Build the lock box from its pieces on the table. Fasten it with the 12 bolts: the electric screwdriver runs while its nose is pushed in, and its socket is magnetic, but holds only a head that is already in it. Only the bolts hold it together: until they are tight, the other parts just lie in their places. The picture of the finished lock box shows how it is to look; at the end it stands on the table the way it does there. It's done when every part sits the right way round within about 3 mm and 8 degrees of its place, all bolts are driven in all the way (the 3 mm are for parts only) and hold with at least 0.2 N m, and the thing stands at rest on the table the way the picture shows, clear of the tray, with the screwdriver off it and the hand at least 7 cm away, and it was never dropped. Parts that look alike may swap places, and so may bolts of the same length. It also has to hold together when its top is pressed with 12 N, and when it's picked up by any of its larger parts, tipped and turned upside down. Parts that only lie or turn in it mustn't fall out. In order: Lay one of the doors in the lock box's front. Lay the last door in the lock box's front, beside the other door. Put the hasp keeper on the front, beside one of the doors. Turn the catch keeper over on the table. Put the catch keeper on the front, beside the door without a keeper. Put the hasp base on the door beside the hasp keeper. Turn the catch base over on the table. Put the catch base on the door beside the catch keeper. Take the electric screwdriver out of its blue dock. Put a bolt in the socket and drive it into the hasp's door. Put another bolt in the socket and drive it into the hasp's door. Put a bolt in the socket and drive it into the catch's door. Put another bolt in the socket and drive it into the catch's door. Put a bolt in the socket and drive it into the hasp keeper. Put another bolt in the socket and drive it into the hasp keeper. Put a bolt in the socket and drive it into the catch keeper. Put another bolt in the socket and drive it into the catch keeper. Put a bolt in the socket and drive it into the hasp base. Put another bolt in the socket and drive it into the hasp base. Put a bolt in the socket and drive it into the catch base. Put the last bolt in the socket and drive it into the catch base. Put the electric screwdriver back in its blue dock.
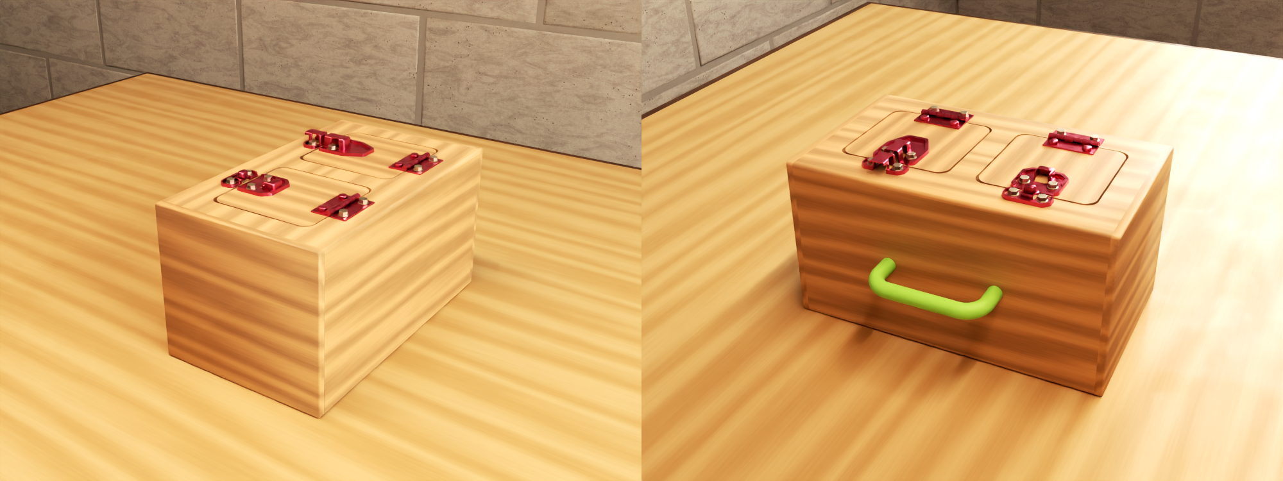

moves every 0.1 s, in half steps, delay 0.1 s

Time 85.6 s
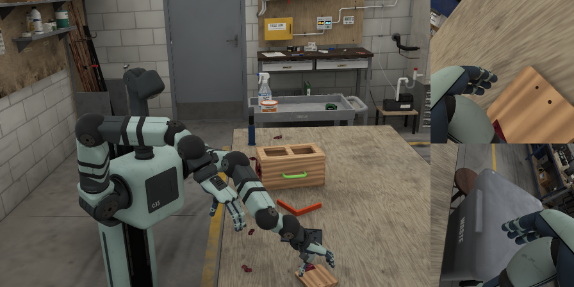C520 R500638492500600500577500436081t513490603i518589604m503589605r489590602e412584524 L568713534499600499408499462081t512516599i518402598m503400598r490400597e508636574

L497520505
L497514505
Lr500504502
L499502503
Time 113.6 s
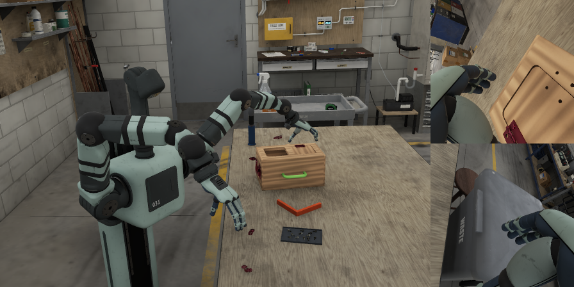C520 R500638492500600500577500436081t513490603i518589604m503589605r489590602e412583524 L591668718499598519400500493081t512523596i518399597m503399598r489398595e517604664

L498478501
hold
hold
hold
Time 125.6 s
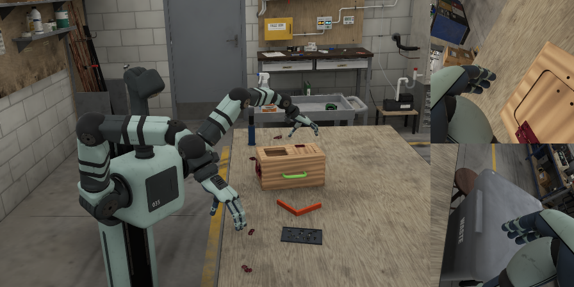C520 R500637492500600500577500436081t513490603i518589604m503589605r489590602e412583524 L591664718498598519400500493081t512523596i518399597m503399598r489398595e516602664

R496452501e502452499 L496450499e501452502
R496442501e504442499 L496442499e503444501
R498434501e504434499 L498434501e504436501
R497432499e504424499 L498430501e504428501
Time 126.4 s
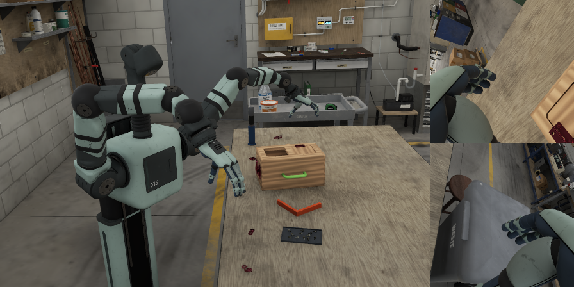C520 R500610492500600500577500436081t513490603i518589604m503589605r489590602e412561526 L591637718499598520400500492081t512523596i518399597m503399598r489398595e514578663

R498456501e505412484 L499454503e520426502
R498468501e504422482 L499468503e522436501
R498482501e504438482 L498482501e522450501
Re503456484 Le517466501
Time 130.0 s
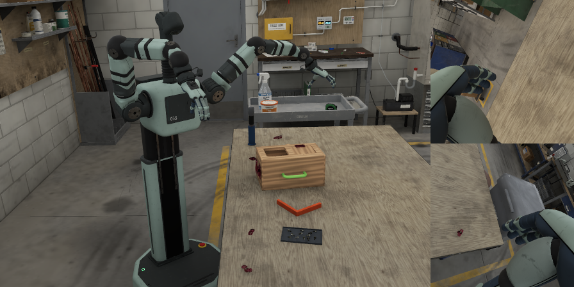C520 R480602615500600500555500417081t513490603i518589604m503589605r489590602e404548670 L631629805504598519402500522081t512523596i518399597m503399598r489398595e544567774

B479524491
B483519493
B488513495
B493508496
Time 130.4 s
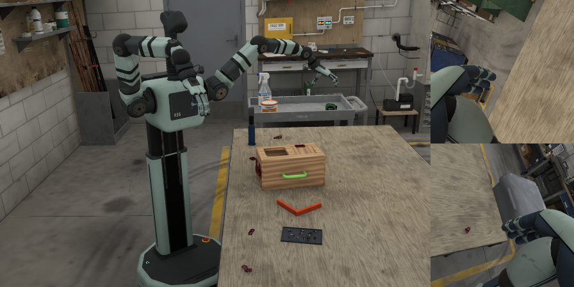C520 R480602625500600500553500415081t513490603i518589604m503589605r489590602e405548681 L636629812504598519403500524081t512523596i518399597m503399598r489398595e547567782

hold
hold
hold
hold
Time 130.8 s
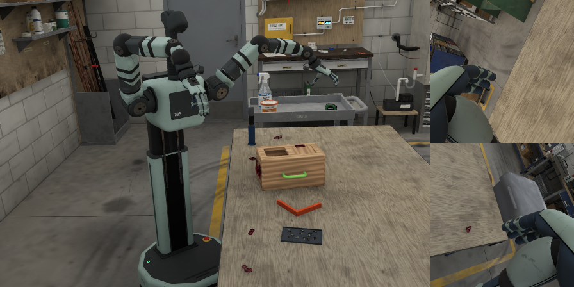C520 R479602625500600500553500415081t513490603i518589604m503589605r489590602e405548682 L636629811505598519403500524081t512523596i518399597m503399598r489398595e548567783

hold
hold
hold
hold
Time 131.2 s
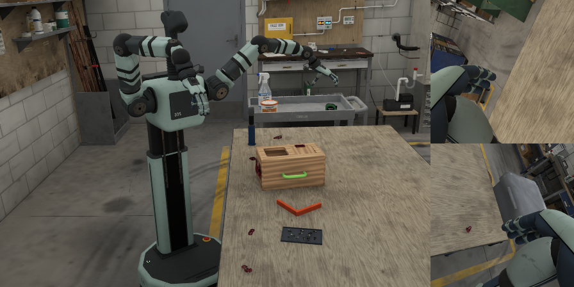C520 R479602626500600500553500415081t513490603i518589604m503589605r489590602e405548683 L636629812505598519403500524081t512523596i518399597m503399598r489398595e548567784

hold
hold
hold
hold
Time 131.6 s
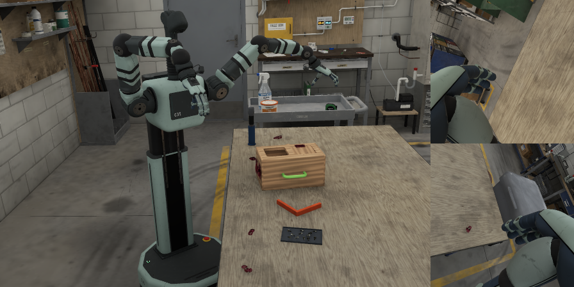C520 R479602625500600500553500415081t513490603i518589604m503589605r489590602e405548683 L636629811505598519403500524081t512523596i518399597m503399598r489398595e548567783

hold
hold
hold
L492502501500494500500t500499501m500499500r500501501
L488508502498488501500t500495502i500502501m501500500
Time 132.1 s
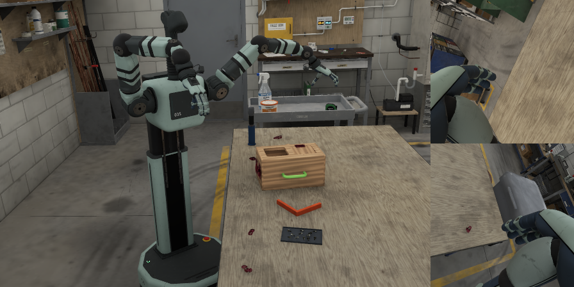C520 R479602626500600500553500415081t513490603i518589604m503589605r489590602e405548683 L636629812505598519403500524081t512523596i518399597m503399598r489398595e548567783

L477518501498476501500
L465530503497464499500t500496502i500502501m500501500
L455540505496452499500i500502501m500501501
L448548507496442499500t500504499i500499500
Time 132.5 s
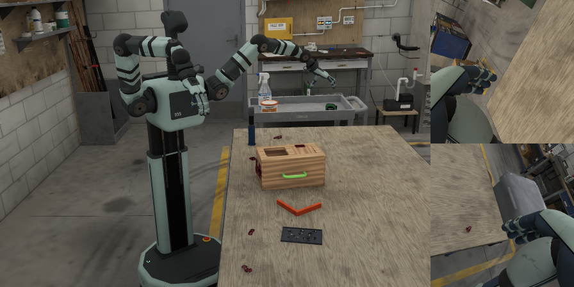C520 R479602626500600500553500415081t513490603i518589604m503589605r489590602e405548683 L631634812501598517400500503081t512518598i518401598m503399598r489399595e546564775

L446552510496438499500
L446554510496436499500
L446554510496436499500
L448552509496436499500
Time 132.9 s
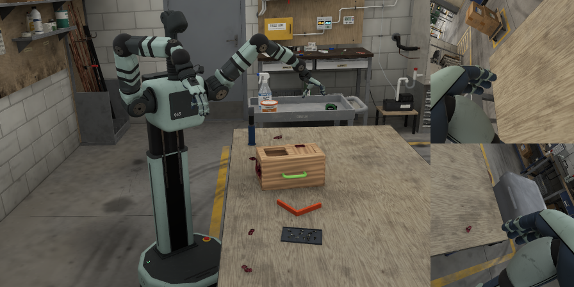C520 R479602625500600500553500415081t513490603i518589604m503589605r489590602e405548683 L620646814494599512409500458081t512522597i518400598m504399598r489399595e546564765

L452556508495436497500
L456558506497436497500
L458562508497436497500
L463566508497436497500
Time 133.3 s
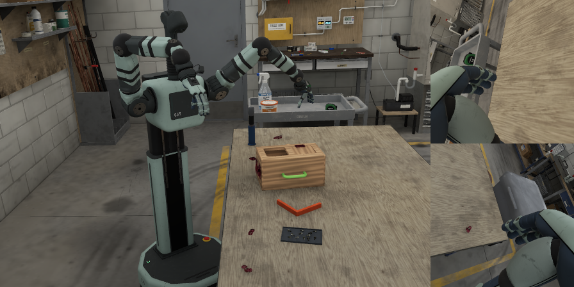C520 R479602626500600500553500415081t513490603i518589604m503589605r489590602e405548683 L610658815492599505439499421081t512522597i518400598m504399598r489399595e550569760

L465568508499436496500
L464568506498436494500
L465568501498436494500
L465568501500436494500
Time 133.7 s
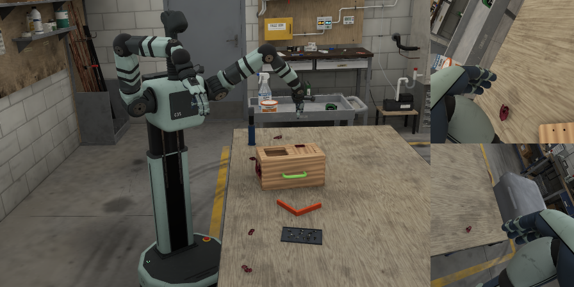C520 R480602626500600500553500415081t513490603i518589604m503589605r489590602e405548683 L603673816494600500482499402081t512522597i518400598m504399598r489399595e557578762

L465568503501436496500
L463568504501436496500
L463568504501440496500
L463568504501442496500
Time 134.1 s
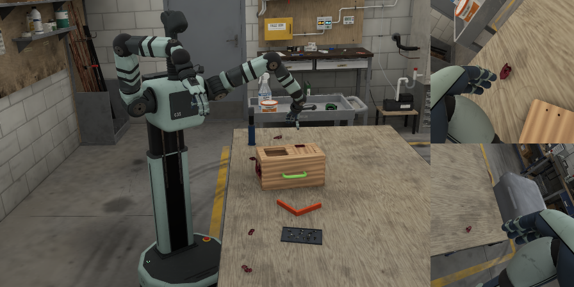C520 R479602626500600500553500415081t513490603i518589604m503589605r489590602e405548683 L596688816498600498529499404081t512522597i518400598m504399598r489399595e562589768

L470558506501452496500
L479548507503462495500
L487534504501476497500
L492522501500488500500
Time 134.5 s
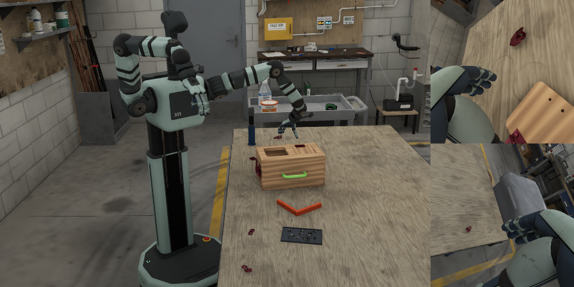C520 R479602626500600500553500415081t513490603i518589604m503589605r489590602e405548683 L591701818501600499558498419081t512522597i518400598m504399598r489399595e565598774

L496510499
hold
hold
hold
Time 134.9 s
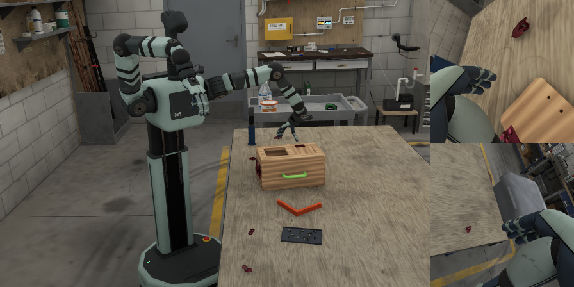C520 R479602626500600500553500415081t513490603i518589604m503589605r489590602e405548683 L590703818501600499561498420081t512522597i518400598m504399598r489399595e565600774

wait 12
L498500501t500498501i500502501r500502501
L496506501t500495503i500504502m500501501
L496518499t500495502r500501501
L497528497t500496502
